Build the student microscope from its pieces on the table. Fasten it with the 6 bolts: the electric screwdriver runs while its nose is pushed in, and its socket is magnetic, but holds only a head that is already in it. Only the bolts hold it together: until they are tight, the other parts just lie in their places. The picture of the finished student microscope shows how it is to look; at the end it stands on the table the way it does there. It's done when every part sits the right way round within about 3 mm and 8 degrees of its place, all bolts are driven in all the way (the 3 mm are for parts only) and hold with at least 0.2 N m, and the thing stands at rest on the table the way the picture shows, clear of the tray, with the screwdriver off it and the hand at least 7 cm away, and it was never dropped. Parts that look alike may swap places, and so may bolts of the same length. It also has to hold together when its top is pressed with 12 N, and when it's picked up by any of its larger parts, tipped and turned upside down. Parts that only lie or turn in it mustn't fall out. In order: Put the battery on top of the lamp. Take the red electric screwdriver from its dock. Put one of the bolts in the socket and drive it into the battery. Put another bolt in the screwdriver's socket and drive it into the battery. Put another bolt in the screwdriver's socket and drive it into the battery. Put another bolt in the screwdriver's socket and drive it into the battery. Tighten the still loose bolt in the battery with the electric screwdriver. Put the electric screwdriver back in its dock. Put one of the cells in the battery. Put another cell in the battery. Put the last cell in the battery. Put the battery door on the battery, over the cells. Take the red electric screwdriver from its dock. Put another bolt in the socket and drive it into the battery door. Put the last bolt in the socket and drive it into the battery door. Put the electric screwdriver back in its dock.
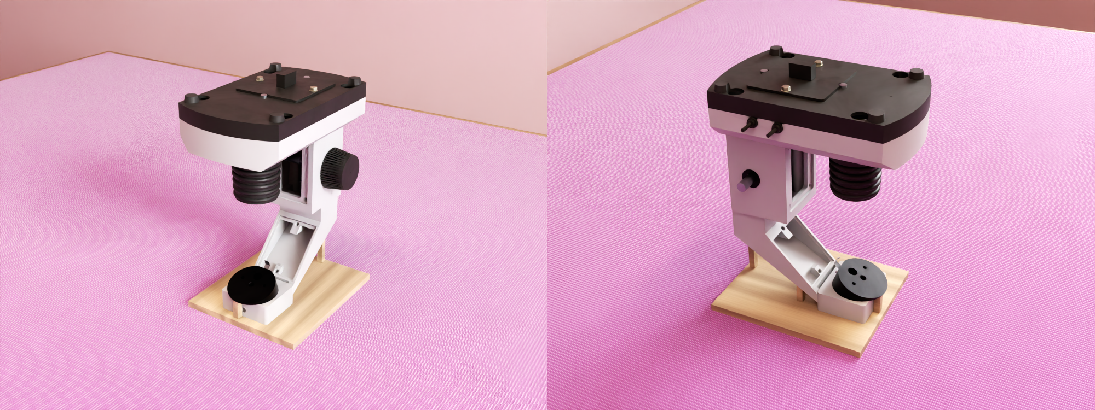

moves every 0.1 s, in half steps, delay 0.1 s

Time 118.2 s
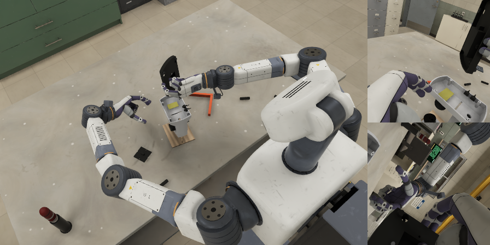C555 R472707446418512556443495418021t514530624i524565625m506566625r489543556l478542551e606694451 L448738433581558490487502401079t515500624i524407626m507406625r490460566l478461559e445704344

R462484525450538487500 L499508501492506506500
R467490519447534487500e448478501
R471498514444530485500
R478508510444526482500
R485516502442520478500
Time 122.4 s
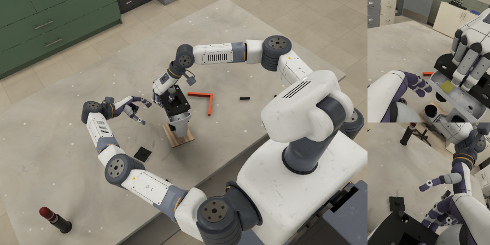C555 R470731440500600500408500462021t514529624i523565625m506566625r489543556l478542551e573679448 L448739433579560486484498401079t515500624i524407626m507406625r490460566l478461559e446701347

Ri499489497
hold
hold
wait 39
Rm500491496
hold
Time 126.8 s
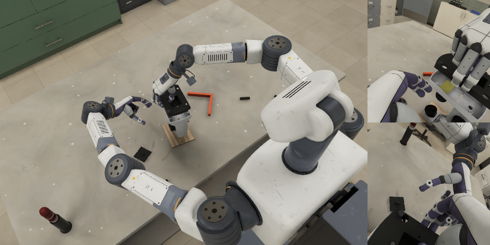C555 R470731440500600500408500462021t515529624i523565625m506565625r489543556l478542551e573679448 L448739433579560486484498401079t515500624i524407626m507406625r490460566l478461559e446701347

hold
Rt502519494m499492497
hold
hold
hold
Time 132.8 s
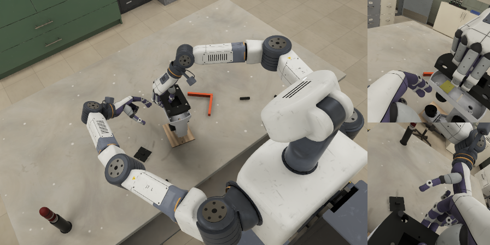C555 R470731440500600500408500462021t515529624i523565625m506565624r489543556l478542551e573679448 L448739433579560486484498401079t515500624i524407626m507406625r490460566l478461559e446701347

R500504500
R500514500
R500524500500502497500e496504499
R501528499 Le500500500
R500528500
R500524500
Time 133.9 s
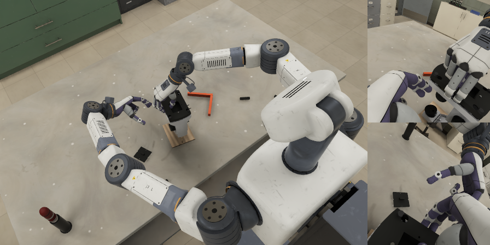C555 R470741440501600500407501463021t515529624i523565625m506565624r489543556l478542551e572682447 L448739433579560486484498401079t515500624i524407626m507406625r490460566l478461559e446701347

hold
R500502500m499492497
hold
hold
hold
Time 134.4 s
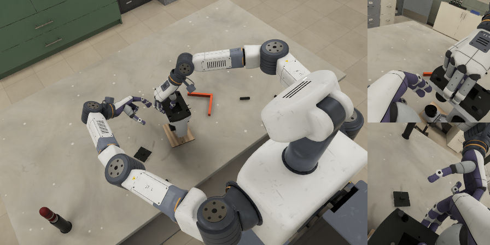C555 R470741440502600500407501463021t515529624i523565625m506565624r489543556l478542551e572682447 L448739433579560486484498401079t515500624i524407626m507406625r490460566l478461559e446701347

hold
hold
hold
hold
hold
Rt502519494
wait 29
R500500500t502517495m500493498
Rt501508498i500495499m500497499
Rt500499500i500501500m500501500
Rt500498500i500503500m500503500
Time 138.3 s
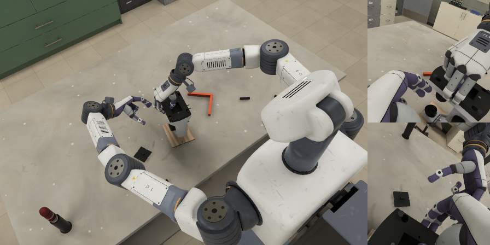C555 R470741440502600500407501463023t514528624i524565625m506566625r489543556l478542551e572682447 L448739433579560486484498401079t515500624i524407626m507406625r490460566l478461559e446701347

Rm500502500
hold
Rt500497500i500501500m500501500r500499501l500500501
Rt500492500i500506500m500505500r501498503l501498502
Rt501493500m500506500r501496505l500498505
Ri500505500r500498508
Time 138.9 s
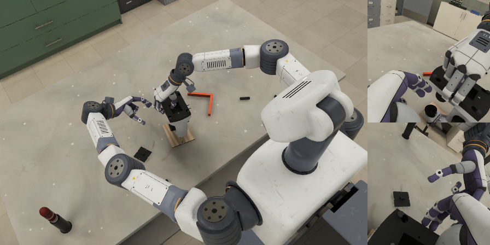C555 R470741440502600500407501463036t514521624i524572625m506572625r490541558l479540553e572682447 L448739433579560486484498401079t515500624i524407626m507406625r490460566l478461559e446701347

Rr500499506l500499505
Rt500499500r500500505l500500504
hold
R500498500
R500492500
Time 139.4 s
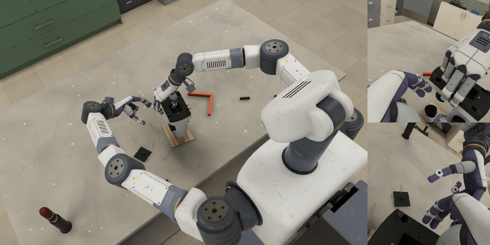C555 R470741440502600500407501463040t515519624i524574625m506574625r490540566l478539559e572682447 L448739433579560486484498401079t515500624i524407626m507406625r490460566l478461559e446701347

R500484500
R500476500
R500466500
R497456500
R497464500
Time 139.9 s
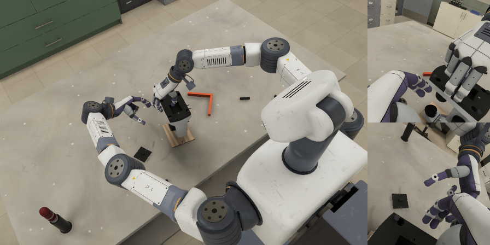C555 R470735440502600500407501463040t515519624i524574625m506574625r490540566l478539559e572679447 L448739433579560486484498401079t515500624i524407626m507406625r490460566l478461559e446701347

hold
R500496500
hold
hold
hold
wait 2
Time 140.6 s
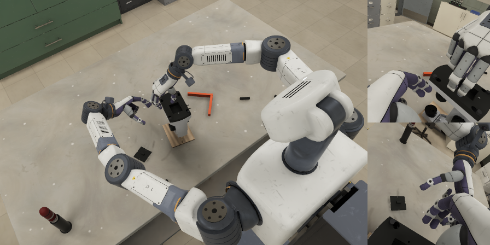C555 R470732440502600500407501463040t515519624i524574625m506574625r490540566l478539559e572678447 L448739433579560486484498401079t515500624i524407626m507406625r490460566l478461559e446701347

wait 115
L500492500
L500480500
L500464500
L500454500
L500450500
L500458500
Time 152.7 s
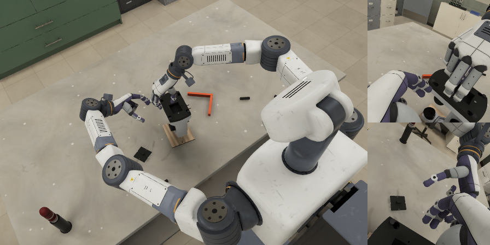C555 R470732440502600500407501463040t515519624i524574625m506574625r490540566l478539559e572678447 L448732433579560486484498401079t515500624i524407626m507406625r490460566l478461559e444699345

L500472500
hold
hold
hold
hold
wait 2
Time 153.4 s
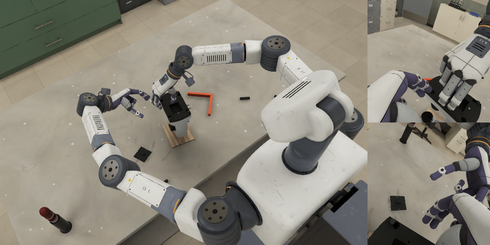C555 R470732440502600500407501463040t515519624i524574625m506574625r490540566l478539559e572678447 L448728433579560486484498401079t515500624i524407626m507406625r490460566l478461559e443698345

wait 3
Lt501499500
Lt520492501i500500498m500501499r500500501
Lt546463493i499510492m499502497r499497511l500499505
Lt555436476i499510486m499506491r498487526l496494516
Lt533420458i499513482m499506490r497475532l492484525
Lt506435459i500504488m499506490r498469525l492476524
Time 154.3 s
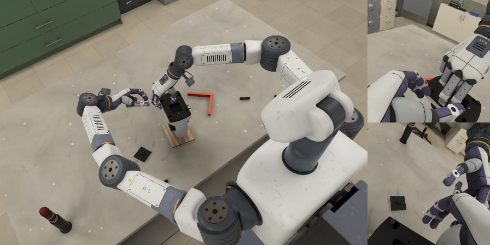C555 R470732440502600500407501463040t515519624i524574625m506574625r490540566l478539559e572678447 L448728433579560486484498401011t574442604i523419612m506413617r488449591l476456575e443698345

Lt496466476i500500494r499477514l493479515
Lt493485489i500498498r499488506l495486507
Lt495495498r500492503l498492503
hold
Lt497499501r500497500
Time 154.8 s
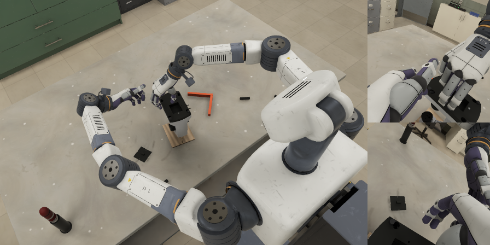C555 R470732440502600500407501463040t515519624i524574625m506574625r490540566l478539559e572678447 L448727433579560486484498401000t566404579i523420605m505416612r487422606l468432591e443698345

hold
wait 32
Le507514507
Le513522509
L501500501e515528511
Le515524511
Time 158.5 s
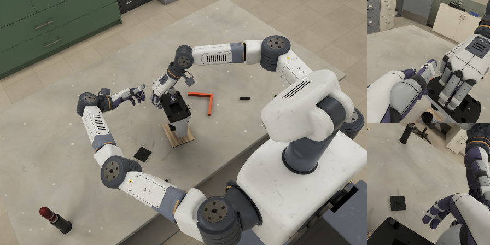C555 R470732440502600500407501463040t515519624i524574625m506574625r490540566l478539559e572678447 L448727433579560486484498401000t565404580i523420605m505416612r487422606l468431591e445701346

Le516524512
Le518522513
Le519522515
L500500500e519520515
Le519516517
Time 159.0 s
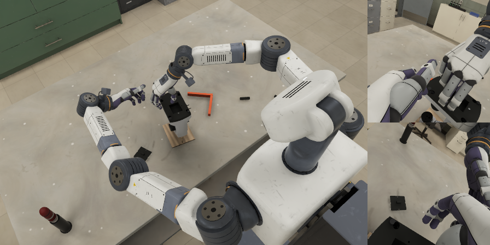C555 R470732440502600500407501463040t515519624i524574625m506574625r490540566l478539559e572678447 L448727433579560486484498401000t565404580i523420605m505416612r487422606l468431591e449706349

Le521514519
Le519512517
hold
hold
R500500500
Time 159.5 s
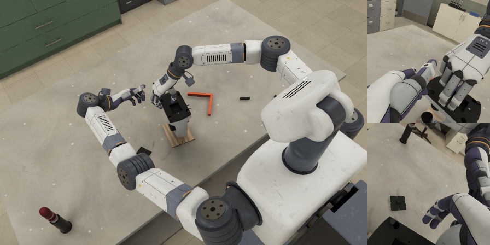C555 R470733440502600500407501463040t515519624i524574625m506574625r490540566l478539559e572678447 L448728433579560486484498401000t565404580i523420605m505416612r487422606l468431591e453709352

hold
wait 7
R504498501 L497498497500498500500
R514488505 L489488488501492501500
R532476507 L477476474500484503500
R560468514 L458464454502478504500
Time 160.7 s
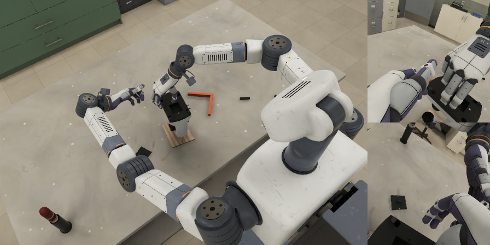C555 R473731441502600500407502463040t515519624i524574625m506574625r490540566l478539559e575677448 L446726431579561490489498401000t565404580i523420605m505416612r487422606l468431591e451712348

R587470517e588478525 L444456439504474504500
R607474521 L435452425507472501500e473532422
R614478522e613482518 L432450420507472501500
R619484524 L428458413508474500500
R617480525 L425456413508478500500
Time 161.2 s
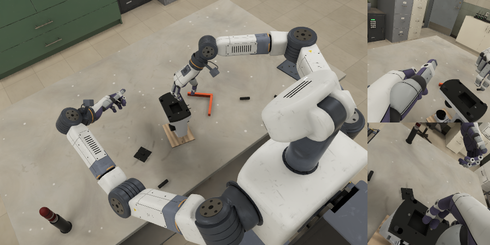C555 R497724446501600500407501464040t515519624i524574625m506574625r490540566l478539559e599673453 L431714415577563511512503401000t565404580i523420605m505416612r487422606l468431591e445718330

R620486522 L426466412510478498500
R620488522 L428468413510480498500
R622488523e611498481 L425474413510478498500
R619488524 L423480412511480497500
R619488524 L423488409511478497500
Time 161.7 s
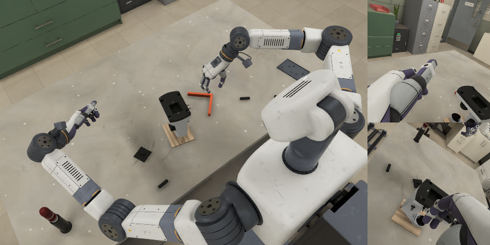C555 R526721451501600500407501464040t515519624i524574625m506574625r490540566l478539559e627674450 L412707395574560530530511405000t565404580i523420605m505416612r487422606l468431591e441719314

R617488525 L423492409512478495500
R615488525 L423498409512478495500
R602490524 L423504409514478494500
R579492517 L423512409515478492500
R553496510 L423518409517478491500
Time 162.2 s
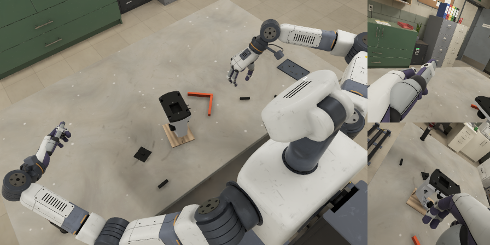C555 R551719456501600500407501464040t515519624i524574625m506574625r490540566l478539559e648675440 L394706374569552550547520414000t565404580i523420605m505416612r487422606l468431591e440720300

R526498504 L426526412517476491500
L426534415517474491500
R500502500 L429544417518474489500
R500502500 L432552417521472486500
L436560418522470485500
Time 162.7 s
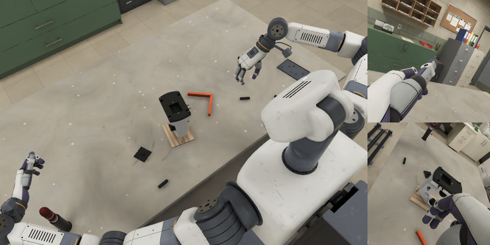C555 R555718456502600500407501463040t515519624i524574625m506574625r490540566l478539559e650676439 L376714354560536571566526430000t565404580i523420605m505416612r487422606l468431591e440720292

L441566422523468483500
L444576428526466480500
L451586435529464477500
L460594443530462473500
L471592452532460470500
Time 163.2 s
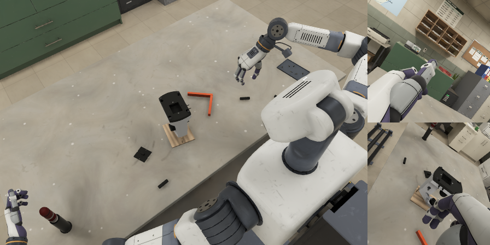C555 R555719456502600500407501463040t515519624i524574625m506574625r490540566l478539559e650676439 L362732337541509591587525458000t565404580i523420605m505416612r487422606l468431591e442723289

L481580467531460469500
L493570481527464470500
L503552494520474478500
L506534503512484487500
L504516504
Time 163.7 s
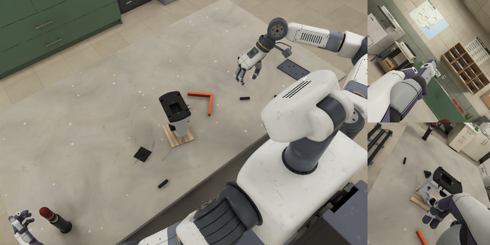C555 R555719456502600500407501463040t515519624i524574625m506574625r490540566l478539559e650676439 L359746333516485598598512486000t565404580i523420605m505416612r487422606l468431591e453736291

hold
hold
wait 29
L501500501
L509498511
L520496523
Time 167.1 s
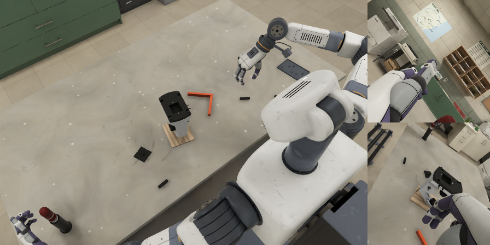C555 R555719456502600500407501463040t515519624i524574625m506574625r490540566l478539559e650676439 L359746333515484598598511487000t565404580i523420605m505416612r487422606l468431591e454738292

L530498532
L536498535e550542507
Re500492500 L541500532
L541500526e550536502
Re500494500 L536498517
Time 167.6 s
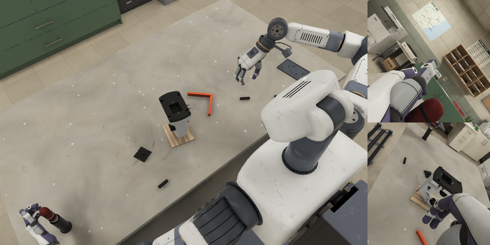C555 R555718456502600500407502463040t515519624i524574625m506574625r490540566l478539559e650675439 L367746341515485598598511487000t565404580i523420605m505416612r487422606l468431591e465746294

L530502508e537532498
Re500492500 L524498503
L523504502e524522497
Re500492500
L507502501e507514498
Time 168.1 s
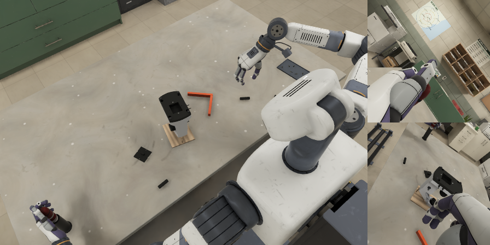C555 R554719456502600500407501463040t515519624i524574625m506574625r490540566l478539559e650675439 L374746342515484598598511487000t565404580i523420605m505416612r487422606l468431591e472751293

Re500494500 L501500501501500499500
Le504510498
L501500501l500501499
Li500512493m500514492r501513493
Li500513493m500515492r501514492
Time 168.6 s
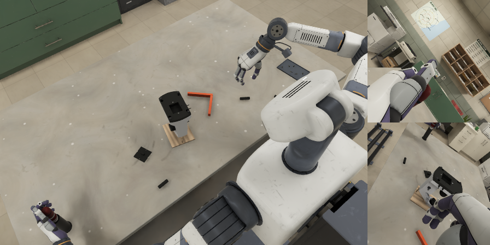C555 R555719456502600500407502463040t515519624i524574625m506574625r490540566l478539559e650676439 L374746342515484598598511487000t565404580i523420605m505416611r487422605l468431591e472751293

L502502504i499519485m500521483r501520483
L500502506i500503498m500503498r500503498l501505497
L499500507t498499500i500503498m500503497r500503498l501505496
L498500509i500503497m500503497r500502497
L495498512i500504496m500504496r500504497l500504498
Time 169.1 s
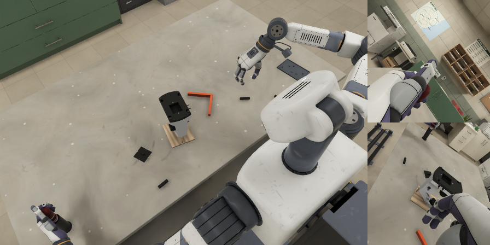C555 R554718456502600500407502463040t515519624i524574625m506574625r490540566l478539559e650676439 L374746342515485598598511487000t564404580i522436596m505434600r488439595l469435587e472751293

L495498512t498499500i500504496m500505495r500504496l500504498
L495498512t499500500i500504496m500504495r500503496l500504498
L495498512t501501500r500503496l501503498
L496498510i500503496m500503497r500502497
Li500503497m500503497r500502497
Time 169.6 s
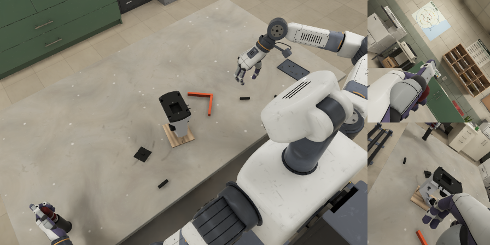C555 R554718456502600500407502463040t515519624i524574625m506574625r490540566l478539559e650676439 L372746344515484598599511487000t564404579i522442591m505441592r488445587l470440584e470750294

Li500503497m500503497r500502497l500502499
Li500503497m500502496r500502497
Li500503497m500502496r500502497
Lr500502497l500501499
Li500502497m500502496l500501499
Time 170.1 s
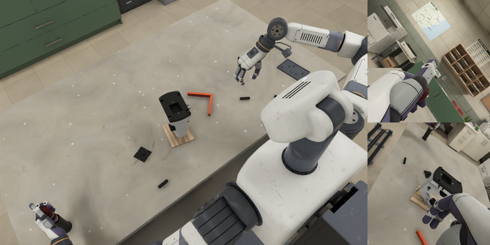C555 R554718456502600500407502463040t515519624i524574625m506574625r490540566l478539559e650676439 L372746344515484598599511487000t565405579i522446589m505445587r488448583l470442583e470750294

Li500502497r500502497
Li500502497m500502496l500501499
L500500503i500502497r500502497l500501499
Li500502497m500502496
L500490503i500502497r500501497l500501499
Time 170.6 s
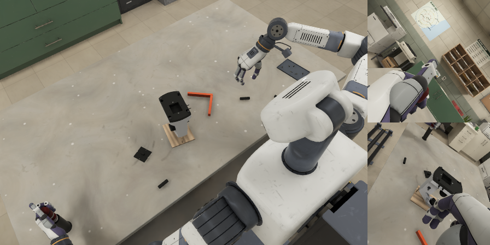C555 R554718456502600500407502463040t515519624i524574625m506574625r490540566l478539559e650676439 L372745344515484598598511487000t566405579i522448587m505447585r488451582l470443582e470750295

L499476504i500502497m500502496r500501497
L496454504i500502496r500501497
L494436503m500502496r500501497l501501499
L496424502i500502496r500501497
L499420501r500501497l500501499
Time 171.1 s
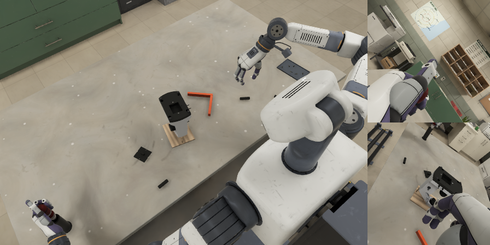C555 R555719456502600500407501463040t515519624i524574625m506574625r490540566l478539559e650676439 L371737345515484598599511487000t566405579i522450585m505449584r488453580l470444581e469750293

L499420499i500502496m500502496r500501497l500501499
L497418497r500501497
L496426499r500501497l500501499
L497438500i500502496m500501496r500501497l500501499
L499458501m500501496r500501497
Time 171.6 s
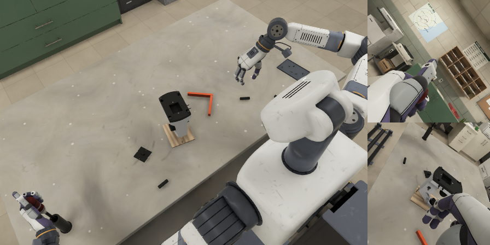C555 R554718456502600500407501463040t515519624i524574625m506574625r490540566l478539559e650676439 L370719345515484598599511487000t566405579i522451584m505451582r488455579l470446579e467748289

Ll500501499
Li500502496m500501496r500501497
Ll500501499
Lm500501496r500501497
Lr500501496l500501499
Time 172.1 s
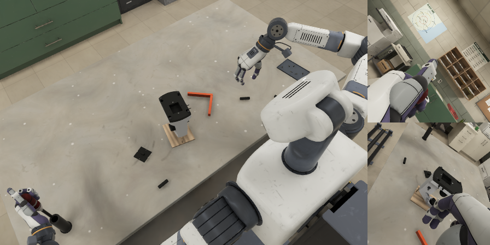C555 R554719456502600500407502463040t515519624i524574625m506574625r490540566l478539559e650676439 L370715345515483598599511487000t566405579i522453583m505453582r488456578l470447578e466747289

Li500502496m500501496
Lm500501495
Lr500501496l501501499
Lm500501495
hold
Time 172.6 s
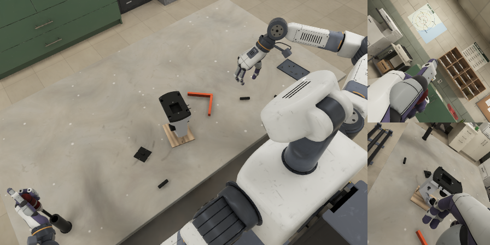C555 R554719456502600500407502463040t515519624i524574625m506574625r490540566l478539559e650676439 L370715345515483597599511487000t566405579i522454582m505454581r489458577l471448578e466747289

Lr500501496l500501499
Lm500501495
Li500501496
Ll500501499
Li500501496
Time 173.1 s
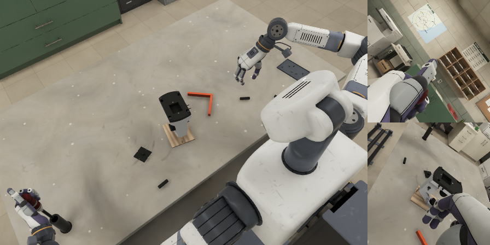C555 R554719456502600500407502463040t515519624i524574625m506574625r490540566l478539559e650676439 L370715345515483597599511487000t566405579i522455582m505455580r489459576l471449577e466747289

hold
Li500501496r500500496l500501499
Lm500501495
hold
Li500501496r500500496
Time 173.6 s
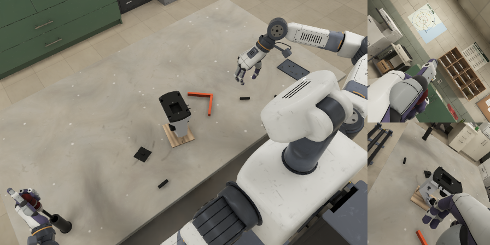C555 R554719456502600500407502463040t515519624i524574625m506574625r490540566l478539559e650676439 L370715345515483597599511487000t566405579i522455582m505456580r489459576l471450577e466747289

Ll500501499
Li500501496m500500495
Lr500500496
hold
Li500501496l500501498
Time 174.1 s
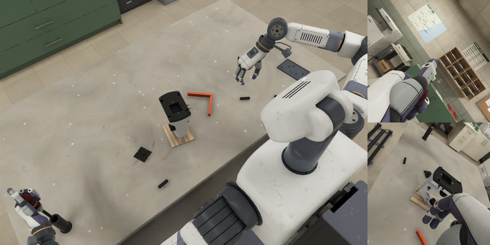C555 R554719456502600500407502463040t515519624i524574625m506574625r490540566l478539559e650676439 L370715345515483597599511487000t566405579i522456581m505456580r489460575l471450577e466747289

Lr500500496
hold
Li500501496m500500495
Lr500500496
hold
hold
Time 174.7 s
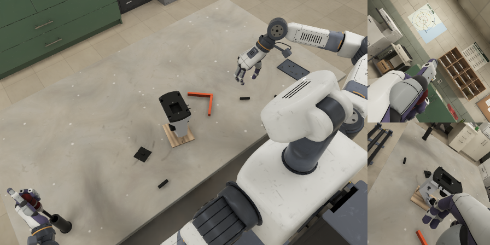C555 R554719456502600500407501463040t515519624i524574625m506574625r490540566l478539559e650676439 L370715345515483597599511487000t566405579i522456581m505457579r489460575l471451576e466747289

Li500501496m500500495
hold
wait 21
L501492501
L501478501
L501464501
